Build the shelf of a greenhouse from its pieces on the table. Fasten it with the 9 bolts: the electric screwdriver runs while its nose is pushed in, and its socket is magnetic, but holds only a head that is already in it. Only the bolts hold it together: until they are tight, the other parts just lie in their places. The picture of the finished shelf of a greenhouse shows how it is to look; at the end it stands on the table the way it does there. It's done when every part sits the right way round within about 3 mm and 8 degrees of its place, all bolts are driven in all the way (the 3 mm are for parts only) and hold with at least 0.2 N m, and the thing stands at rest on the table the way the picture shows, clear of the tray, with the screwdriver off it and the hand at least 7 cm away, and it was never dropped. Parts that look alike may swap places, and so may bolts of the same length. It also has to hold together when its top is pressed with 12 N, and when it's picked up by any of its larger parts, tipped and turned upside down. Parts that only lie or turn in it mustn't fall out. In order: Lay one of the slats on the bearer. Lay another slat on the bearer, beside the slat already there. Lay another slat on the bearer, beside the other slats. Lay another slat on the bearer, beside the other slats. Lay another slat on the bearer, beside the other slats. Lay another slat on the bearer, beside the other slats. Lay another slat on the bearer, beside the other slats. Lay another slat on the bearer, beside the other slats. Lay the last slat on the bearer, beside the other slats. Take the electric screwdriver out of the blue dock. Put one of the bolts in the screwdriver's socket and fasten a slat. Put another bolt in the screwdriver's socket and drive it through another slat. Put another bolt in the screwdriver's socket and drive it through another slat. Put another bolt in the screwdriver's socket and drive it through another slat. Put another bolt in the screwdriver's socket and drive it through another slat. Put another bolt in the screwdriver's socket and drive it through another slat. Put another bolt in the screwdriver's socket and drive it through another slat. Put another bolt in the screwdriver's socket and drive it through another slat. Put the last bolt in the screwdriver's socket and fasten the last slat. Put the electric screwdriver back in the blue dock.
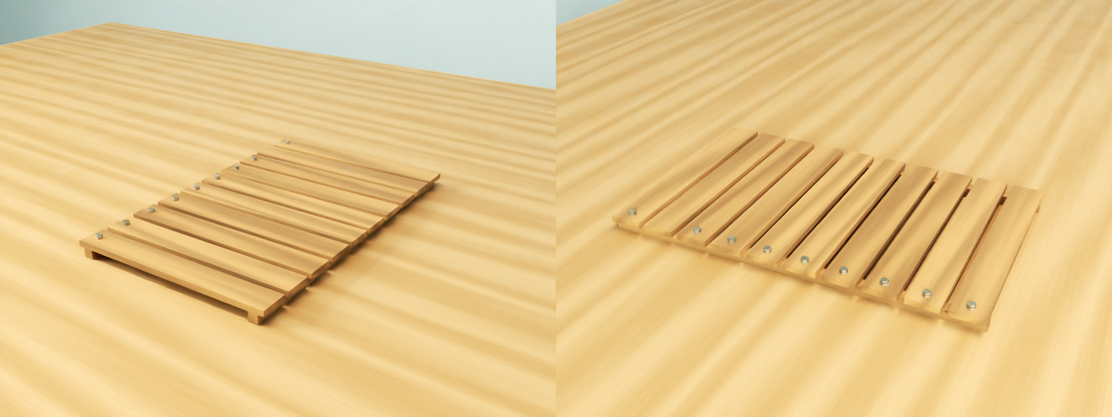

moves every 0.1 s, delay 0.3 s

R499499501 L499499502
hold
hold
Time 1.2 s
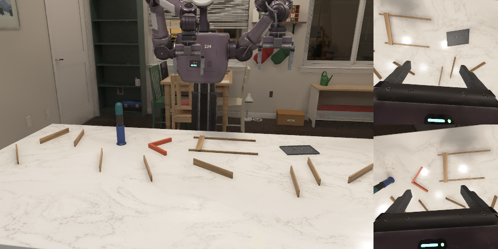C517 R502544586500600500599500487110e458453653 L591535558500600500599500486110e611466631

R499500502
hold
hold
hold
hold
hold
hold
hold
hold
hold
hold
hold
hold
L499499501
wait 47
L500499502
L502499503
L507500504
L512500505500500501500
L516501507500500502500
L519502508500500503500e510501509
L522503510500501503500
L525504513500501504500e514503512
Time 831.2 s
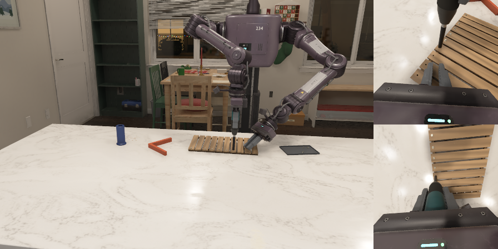C517 R552596553500600500514500599033e511492605 L567622557428563472463500593013e674536604

hold
hold
hold
R499505501
hold
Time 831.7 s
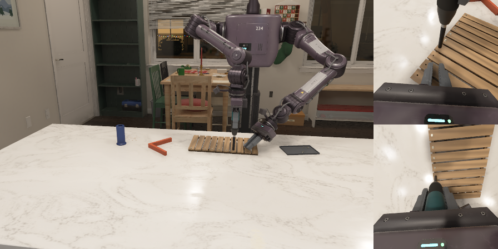C517 R552596553500600500514500599033e511492605 L567622557428563472463500593013e674536604

hold
R499505502
hold
hold
hold
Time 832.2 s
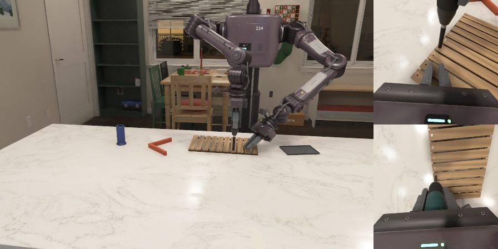C517 R552596553500600500514500599033e511493605 L567622557428563472463500593013e674536604

R499505502
hold
hold
hold
R499505502
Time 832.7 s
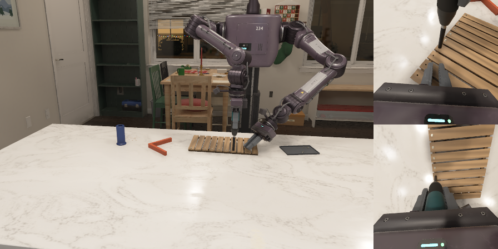C517 R552596553500600500514500599033e511493605 L567622557428563472463500593013e674536604

hold
hold
hold
hold
hold
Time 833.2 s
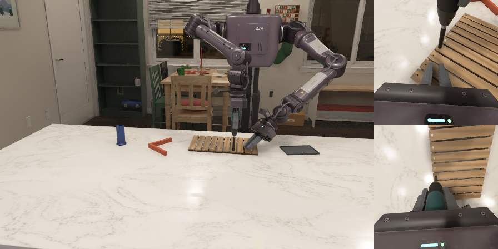C517 R552597553500600500514500599033e511493605 L567622557428563472463500593013e674536604

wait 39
R499504502
R499503502
R499500502e503498499
R499496502
R499492502
R499488502
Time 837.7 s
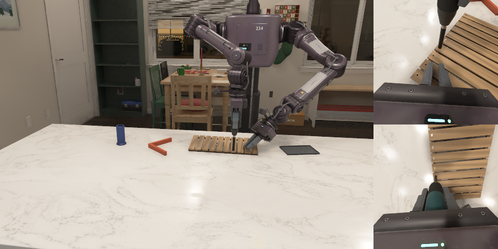C517 R552596553500600500514500599033e510493605 L567622557428563472463500593013e674536604

R500482501 L502502502
R502479501 L502499502
R504476502 L503492502500500498500
R509472505 L506481501501500496500
R513470508 L513475499503500491500
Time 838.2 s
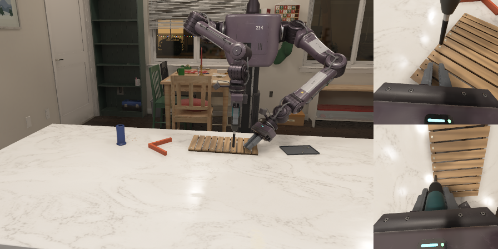C517 R552591553499600500514500599033e510489605 L567622557428564472463500593013e674536604

R515469509e507484502 L527477497507499483500
R515472508 L537483495510493478500
R512479506 L538491494512481478500
R508486504 L534498494513470481500
L528501495512460485500e479498489
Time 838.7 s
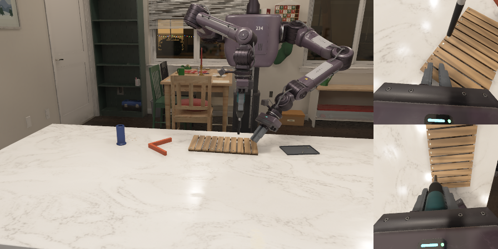C517 R558576556499600500514500599033e510481607 L576612556442578476461499592013e679527602

L524501496511453489500
L522501498512451492500
L521501500514450494500
L521501501514450496500
L520501502513450499500e481497493
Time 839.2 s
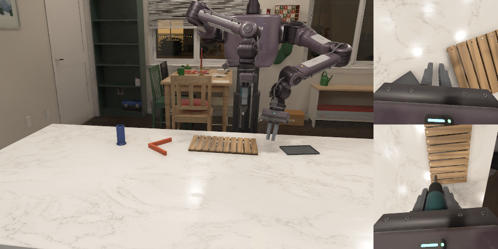C517 R561571557499600500514500599033e511478607 L593612553483595474412497547013e673523597

L519501502512450501500e487483490
L518499500510450503500e493480491
L518499500508450503500e501489497
L518499499505450502500e505494499
L518500499502449501500
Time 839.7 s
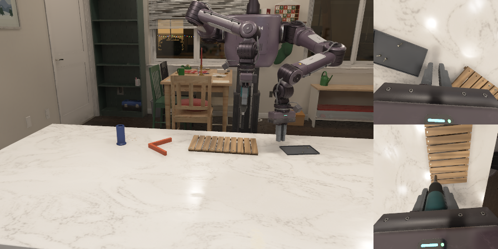C517 R561571557499600500514500599033e511478607 L604612553501600493411498455013e664522593

L519499498500449500500e510503505
L519499498500449500500e508498503
L518501498500449500500
L518504498500449500500
L518508498500450500500e506508505
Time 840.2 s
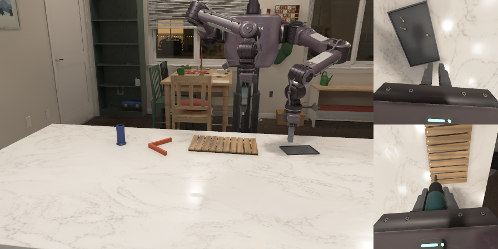C517 R561571557499600500514500599033e511478607 L614612552500600499487500401013e669519594

L518512498500451500500
L516513498500455500500
L513511500500466500500
L508507500500479500500
L503503501500491500500
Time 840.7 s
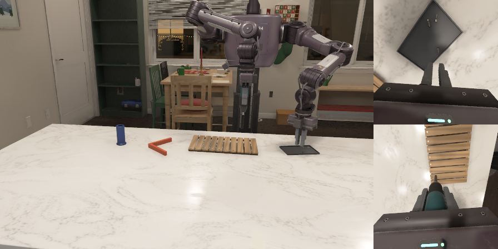C517 R561571557499600500514500599033e511478607 L624617551500600500573500431013e675522597

hold
L499498501499500500500
hold
hold
hold
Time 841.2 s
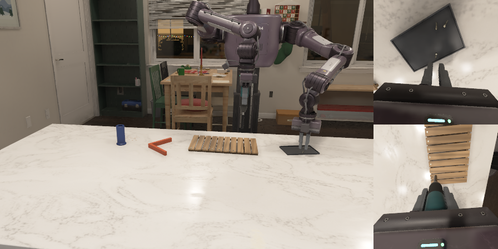C517 R561571557499600500514500599033e511478607 L627620550500600501589500454013e676525599

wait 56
L502501506500501499500
L505504511500503499500
L507506515500504500500
L508507516500505500500
L505508512
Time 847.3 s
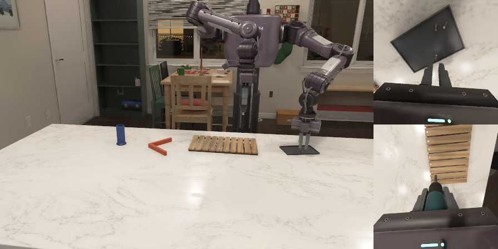C517 R561571557499600500514500599033e511478607 L628620552501600500588499452013e677525599

L501507505
L499505502
L499504501
L500502501
L500501501
